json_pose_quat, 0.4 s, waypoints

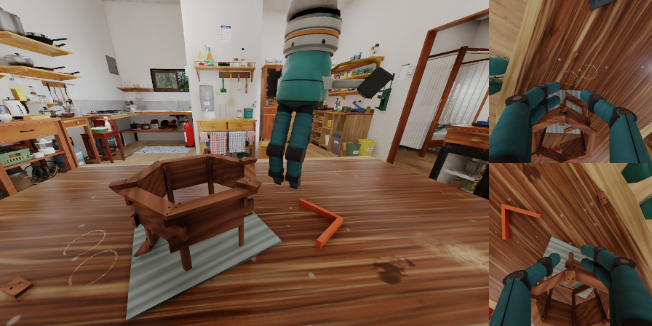R 421 -101 227, 2 2 -100, -81 59 -1, 30, tips 0 -24 145, 12 23 147, -12 23 147. L 449 338 291, 0 0 -100, 91 41 0, 29, tips 0 24 146, 12 -23 147, -12 -23 146. Base. Head -5 20. Camera 201 -8 321, 93 -9 -34, -9 -100 0
{"right": {"position": [0.421, -0.101, 0.227], "rotation": [0.016, -0.453, 0.891, 0.005], "gripper": 0.030, "thumb": [0.000, -0.024, 0.145], "index": [0.012, 0.023, 0.147], "middle": [-0.012, 0.023, 0.147]}, "left": {"position": [0.449, 0.338, 0.291], "rotation": [0.001, 0.545, 0.839, -0.001], "gripper": 0.029, "thumb": [0.000, 0.024, 0.146], "index": [0.012, -0.023, 0.147], "middle": [-0.012, -0.023, 0.146]}, "base": [0.000, 0.000, 0.000], "head": [-0.095, 0.351]}

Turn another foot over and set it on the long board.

{"right": {"position": [0.421, -0.102, 0.227], "rotation": [0.017, -0.453, 0.891, 0.005], "middle": [-0.012, 0.024, 0.147]}, "left": {"position": [0.448, 0.338, 0.291], "rotation": [0.001, 0.545, 0.839, 0.000], "gripper": 0.030}, "base": [-0.048, -0.062, 0.000]}
